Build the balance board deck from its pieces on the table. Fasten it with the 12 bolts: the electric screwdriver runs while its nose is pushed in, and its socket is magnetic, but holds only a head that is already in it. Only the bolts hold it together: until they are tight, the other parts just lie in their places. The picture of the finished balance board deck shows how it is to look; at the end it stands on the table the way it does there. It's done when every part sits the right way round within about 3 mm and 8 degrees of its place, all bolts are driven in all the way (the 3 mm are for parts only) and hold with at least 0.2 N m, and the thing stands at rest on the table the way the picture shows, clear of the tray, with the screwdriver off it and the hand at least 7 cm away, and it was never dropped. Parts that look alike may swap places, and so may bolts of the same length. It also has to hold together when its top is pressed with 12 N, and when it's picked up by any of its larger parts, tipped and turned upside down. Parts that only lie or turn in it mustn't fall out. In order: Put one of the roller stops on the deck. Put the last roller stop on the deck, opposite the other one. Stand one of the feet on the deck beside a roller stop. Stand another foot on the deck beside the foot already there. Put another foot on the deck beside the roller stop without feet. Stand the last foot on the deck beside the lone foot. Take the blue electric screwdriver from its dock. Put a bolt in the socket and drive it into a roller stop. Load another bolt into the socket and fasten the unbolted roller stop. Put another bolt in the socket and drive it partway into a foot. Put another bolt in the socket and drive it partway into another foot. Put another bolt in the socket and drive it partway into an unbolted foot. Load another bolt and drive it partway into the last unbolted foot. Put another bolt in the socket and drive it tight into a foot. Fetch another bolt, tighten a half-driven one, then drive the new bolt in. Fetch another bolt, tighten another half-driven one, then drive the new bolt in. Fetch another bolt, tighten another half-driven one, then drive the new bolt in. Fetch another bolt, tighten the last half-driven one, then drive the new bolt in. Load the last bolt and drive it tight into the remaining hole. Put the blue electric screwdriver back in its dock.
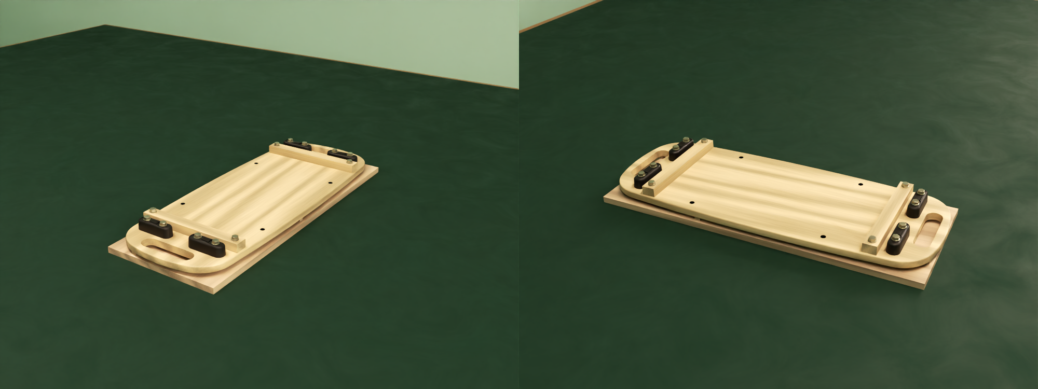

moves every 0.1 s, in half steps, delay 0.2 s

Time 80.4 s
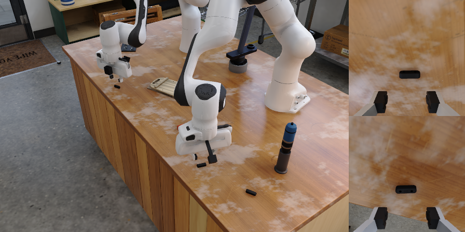C537 R424715611500600500581500442049e474589684 L523716471499600499403499476050e562591552

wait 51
L500502500503500500500
L497510500511500502500
L497520500521498505500
L496530498530498508500e496524456
L496534498531498510500
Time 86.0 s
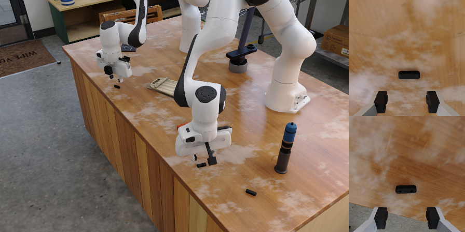C537 R424715611500600500581500442049e474589684 L523718471498600504403500475050e562592551

L497532500525498507500
L497524500516498506500
L498518501
L502512499
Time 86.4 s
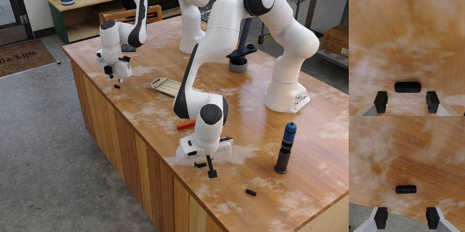C537 R424715611499600500581500442049e474589684 L522724471493597523404500474050e561597542

hold
L500502497
L502502499
hold
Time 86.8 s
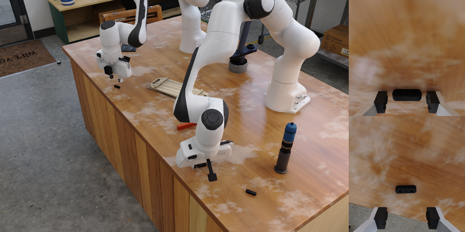C537 R424715611500600500581500442049e474589684 L522727471492596525404499473050e561599539

hold
L500500500500500500488
hold
hold
hold
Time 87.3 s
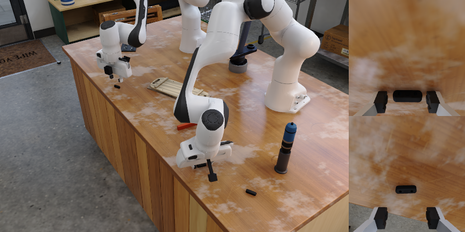C537 R424715611500600500581500442049e474589684 L523727470492596525404499473050e561599539

L500500500500500500462
hold
hold
hold
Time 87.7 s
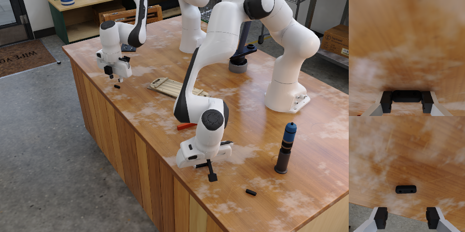C537 R424715611500600500581500442049e474589684 L523727470492596525404499473037e561599539

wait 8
L500500500496500498500
L500498500490500497500
L498498501478500493500
L498498501466500490500
L498500504457500488500
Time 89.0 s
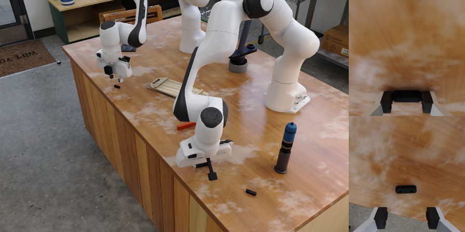C537 R424715611500600500581500442049e474589684 L523727470494598520404499473036e560599541

L500498503451500486500e470510575
L500500503450502484500
L498500504450502484500
L501502502448500485500
